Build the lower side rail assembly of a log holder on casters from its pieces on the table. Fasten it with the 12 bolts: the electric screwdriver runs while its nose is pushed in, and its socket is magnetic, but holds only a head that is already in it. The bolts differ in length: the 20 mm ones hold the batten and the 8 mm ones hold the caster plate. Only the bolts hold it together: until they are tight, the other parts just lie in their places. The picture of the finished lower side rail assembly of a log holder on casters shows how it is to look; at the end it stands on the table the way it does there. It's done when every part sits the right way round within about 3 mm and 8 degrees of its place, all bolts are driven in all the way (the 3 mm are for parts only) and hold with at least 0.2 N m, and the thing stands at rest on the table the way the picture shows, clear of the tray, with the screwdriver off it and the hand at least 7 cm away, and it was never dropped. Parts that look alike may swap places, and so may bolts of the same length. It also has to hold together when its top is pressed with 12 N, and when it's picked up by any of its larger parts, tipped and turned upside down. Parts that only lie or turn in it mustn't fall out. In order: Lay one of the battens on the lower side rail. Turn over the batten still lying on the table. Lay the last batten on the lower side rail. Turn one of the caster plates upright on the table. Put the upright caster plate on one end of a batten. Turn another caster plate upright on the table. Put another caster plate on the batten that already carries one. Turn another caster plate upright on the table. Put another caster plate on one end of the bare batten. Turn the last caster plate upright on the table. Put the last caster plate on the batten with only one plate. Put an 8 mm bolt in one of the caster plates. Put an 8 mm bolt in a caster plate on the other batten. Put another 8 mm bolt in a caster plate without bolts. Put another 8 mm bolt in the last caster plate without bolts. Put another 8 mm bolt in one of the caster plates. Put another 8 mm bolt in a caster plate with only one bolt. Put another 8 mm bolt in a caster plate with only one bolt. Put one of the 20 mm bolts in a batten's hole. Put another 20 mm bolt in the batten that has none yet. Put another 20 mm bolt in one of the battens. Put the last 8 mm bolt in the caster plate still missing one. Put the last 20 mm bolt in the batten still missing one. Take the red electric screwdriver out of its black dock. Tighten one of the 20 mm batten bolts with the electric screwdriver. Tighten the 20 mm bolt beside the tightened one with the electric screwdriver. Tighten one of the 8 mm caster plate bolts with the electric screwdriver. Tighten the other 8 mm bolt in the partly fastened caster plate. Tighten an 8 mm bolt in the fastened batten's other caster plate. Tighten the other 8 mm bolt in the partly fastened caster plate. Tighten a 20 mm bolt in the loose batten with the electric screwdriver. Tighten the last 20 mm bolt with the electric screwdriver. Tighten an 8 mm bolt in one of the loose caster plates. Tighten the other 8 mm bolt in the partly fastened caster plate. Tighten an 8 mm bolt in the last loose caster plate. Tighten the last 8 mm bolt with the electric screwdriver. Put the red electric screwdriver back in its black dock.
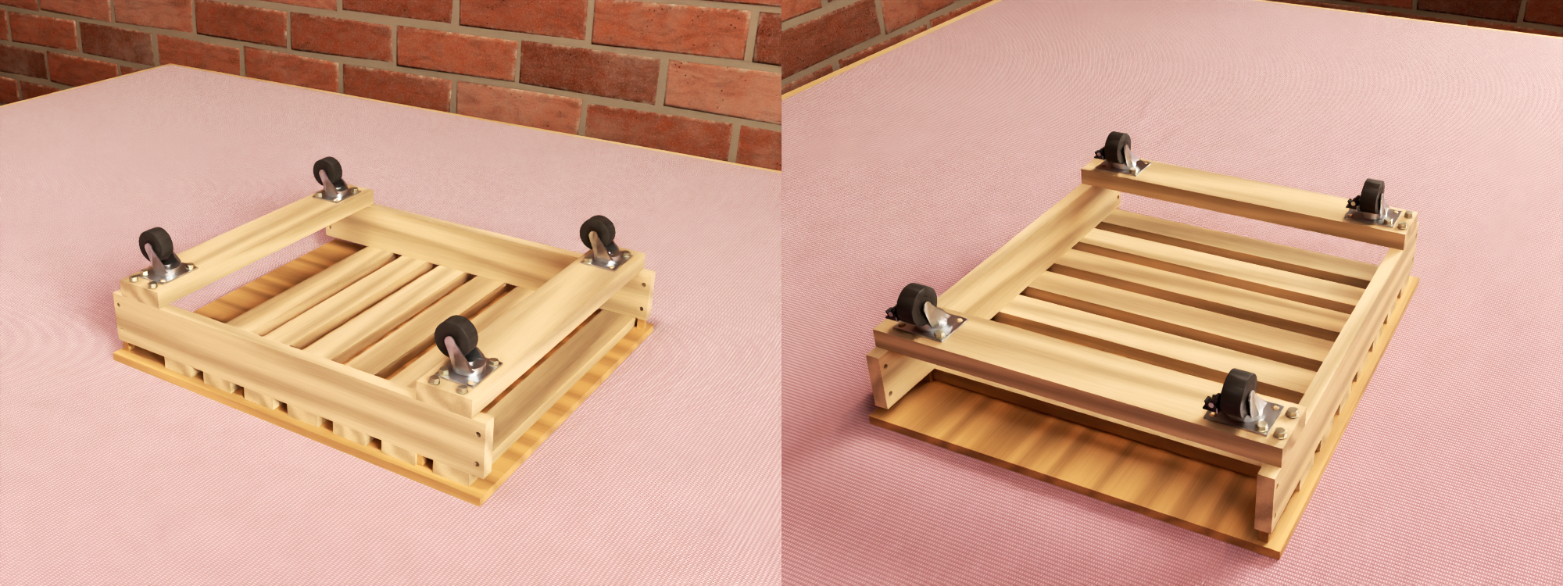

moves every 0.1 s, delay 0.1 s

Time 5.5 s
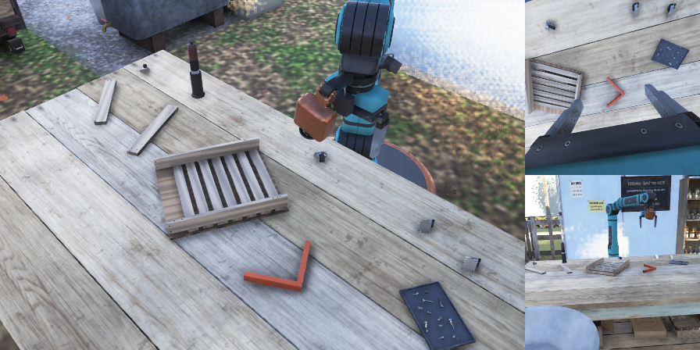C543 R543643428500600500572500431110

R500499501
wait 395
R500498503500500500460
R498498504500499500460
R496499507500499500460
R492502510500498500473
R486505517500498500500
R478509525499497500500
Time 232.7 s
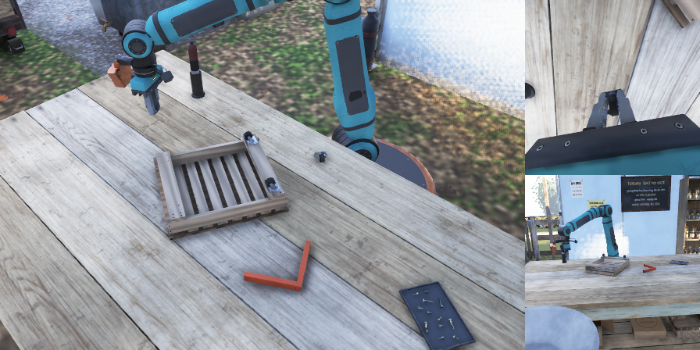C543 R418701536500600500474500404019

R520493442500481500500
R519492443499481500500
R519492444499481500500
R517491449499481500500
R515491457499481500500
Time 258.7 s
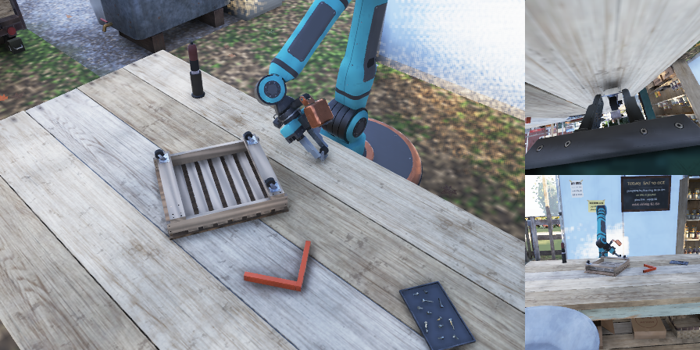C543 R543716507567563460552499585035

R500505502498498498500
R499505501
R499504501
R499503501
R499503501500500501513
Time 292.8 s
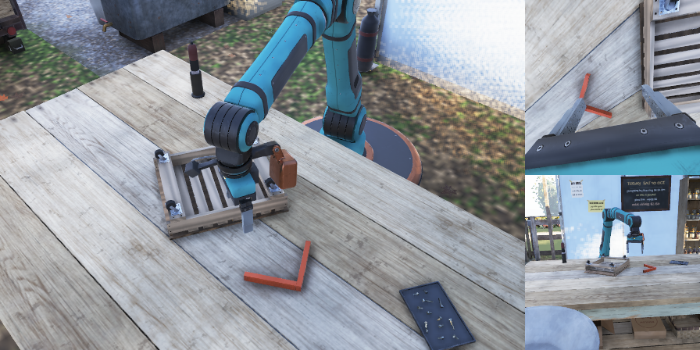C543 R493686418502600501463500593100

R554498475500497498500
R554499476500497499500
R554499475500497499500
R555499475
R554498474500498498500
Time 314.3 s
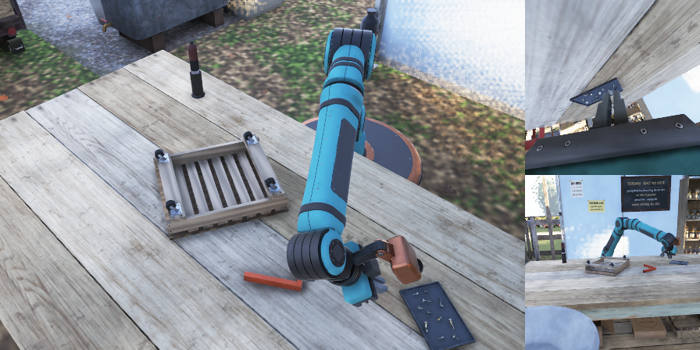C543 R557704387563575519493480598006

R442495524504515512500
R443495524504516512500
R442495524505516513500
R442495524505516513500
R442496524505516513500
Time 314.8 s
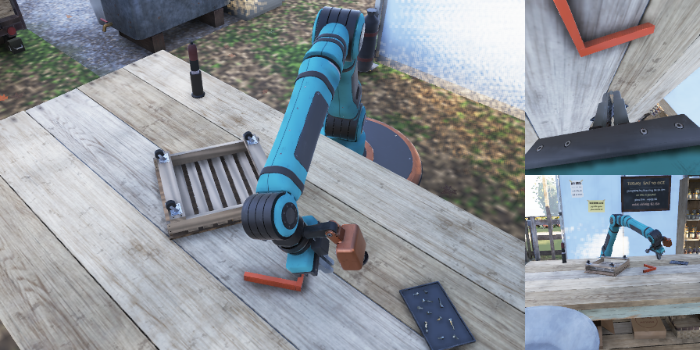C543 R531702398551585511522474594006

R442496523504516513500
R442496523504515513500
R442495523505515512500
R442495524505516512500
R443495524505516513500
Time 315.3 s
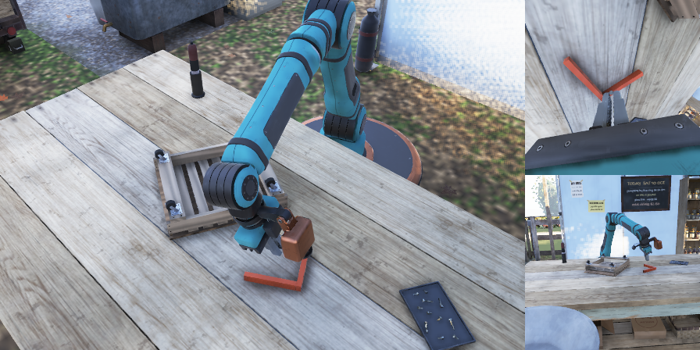C543 R504701408537593507550474583006

R443496524505516513500
R443495524505515513500
R443495523505515513500
R443494524504515513500
R443494524504516513500
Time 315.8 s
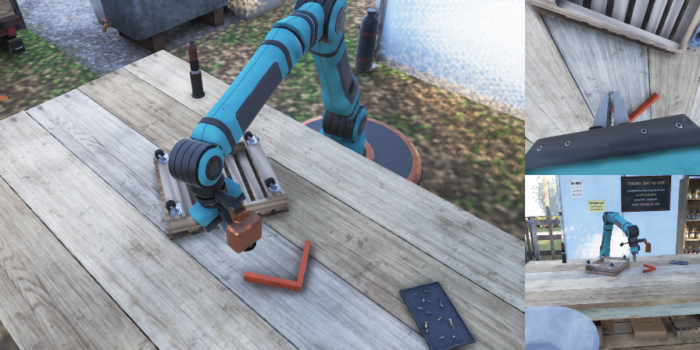C543 R478700419520598508573480565006

R443493524504516512500
R446492522505516512500
R452492520505515513500
R462495517505515512500
R472498513504513511500
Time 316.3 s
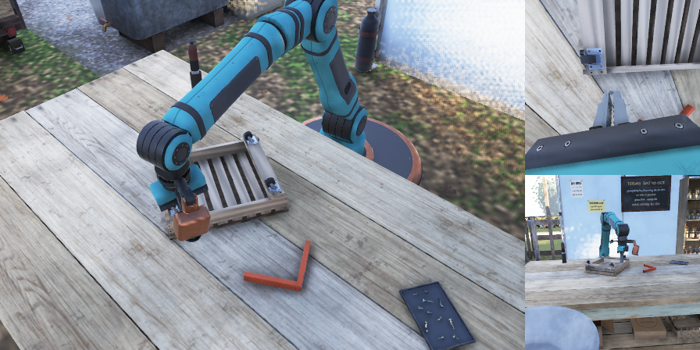C543 R454697429504599512590491543006

R482504509503510509500
R490508507503507507500
R495508505
R498507504
R499505503
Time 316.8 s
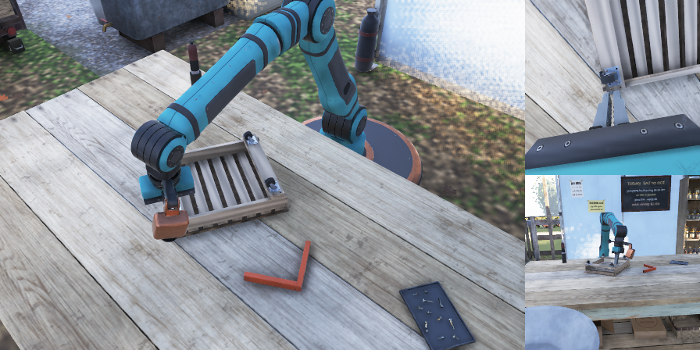C543 R447700433495598517595500531006

R500503502
R500501501
R500500501
hold
hold
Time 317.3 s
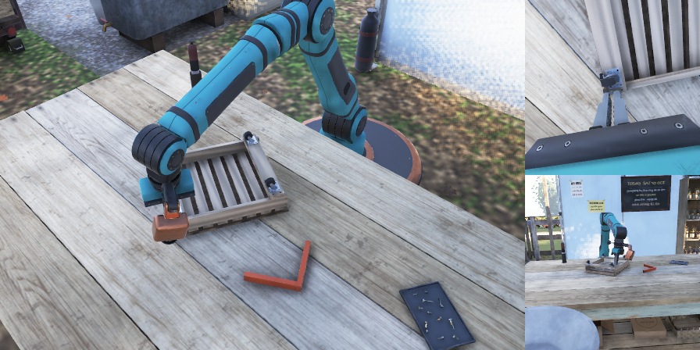C543 R447701434495598517595500531006

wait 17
R500499503500501500500
R499501505
R499501506
R499501505
R499501503
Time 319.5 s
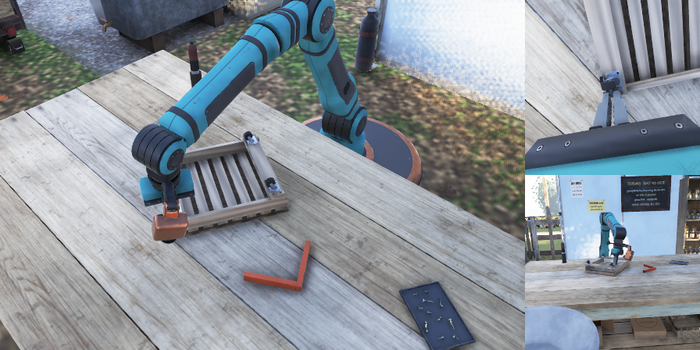C543 R446702435495598517595500530006

R499501503
R500501502
hold
hold
R500500501
hold
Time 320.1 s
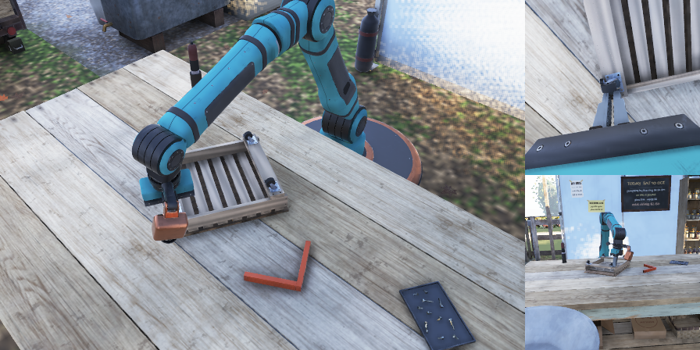C543 R446703435495598517595500530006

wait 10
R500499500
R500500500
hold
R501500501
R501500501
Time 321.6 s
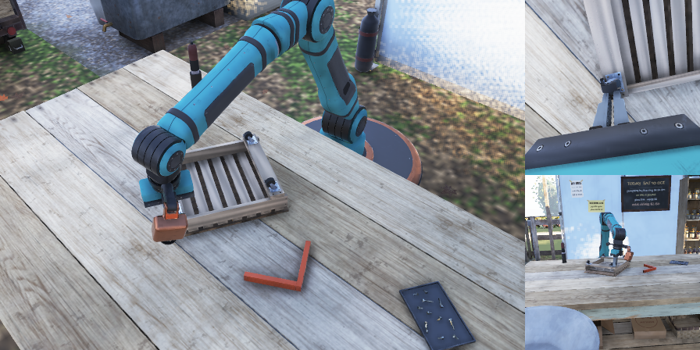C543 R446704435495598517595500530006

R501501501
R500502501
hold
hold
hold
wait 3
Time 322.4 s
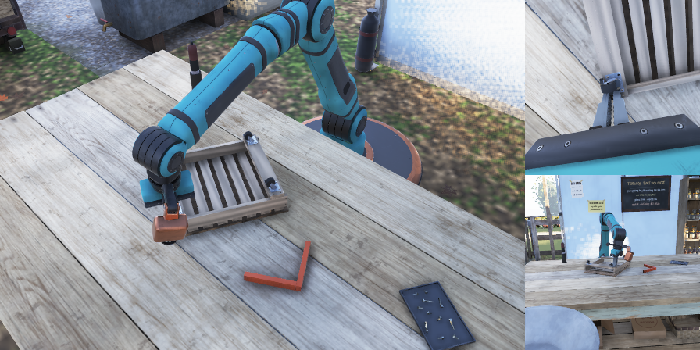C543 R446704435495598517595500530006

hold
hold
hold
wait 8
R501499500503500501500
R501499500506500502500
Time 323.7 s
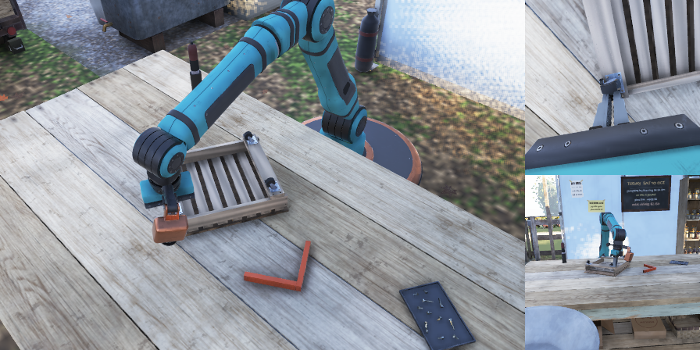C543 R446705435495598518595500530006

R501499500508500503500
R501498501508500503500
R501497501506500502500
hold
hold
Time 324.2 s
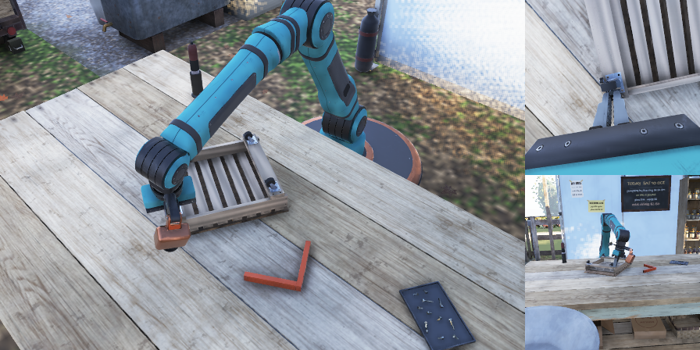C543 R446704435491596528595500530006

R500499501500500500504
hold
R500499501
R501497500
R501496499
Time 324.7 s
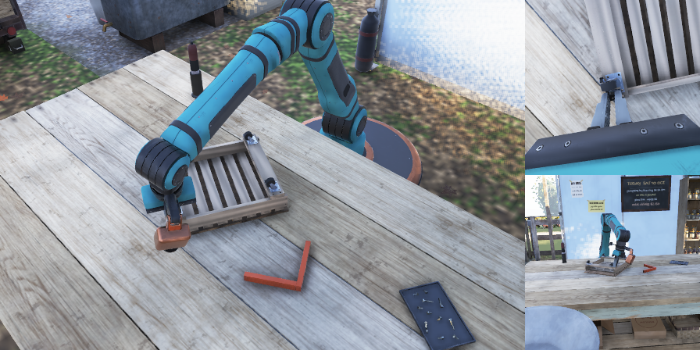C543 R446704435491596528595500530010

R501493498
R501492497
R502490497
R502491497
R501493498
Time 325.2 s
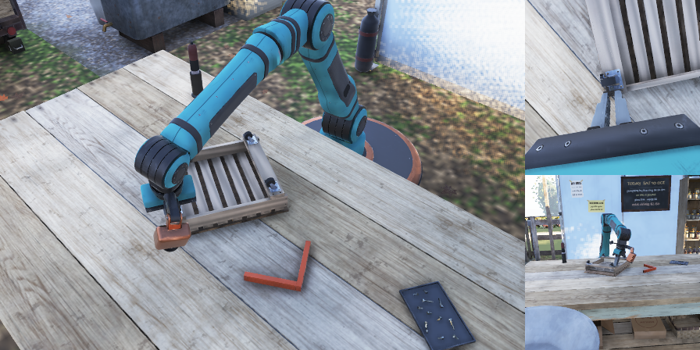C543 R447701433491596528595500530010

hold
hold
hold
hold
hold
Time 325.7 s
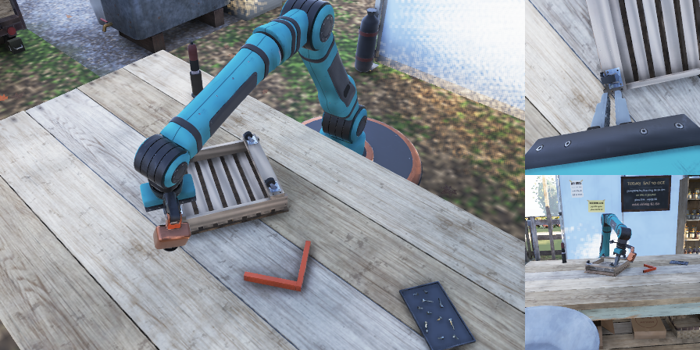C543 R447701433491596528595500530010

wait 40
R500497501
R500495501
R503492500499499499500
R506489499498498498500
R516491496497496496500
R528496492495493493500
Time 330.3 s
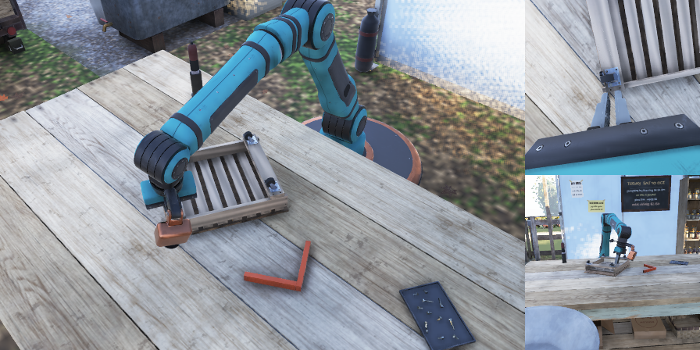C543 R449698432493596526595498533010

R541501487494491491500
R550503483492489489500
R556503481492488488500
R557503481491488488500
R557501481491488488500
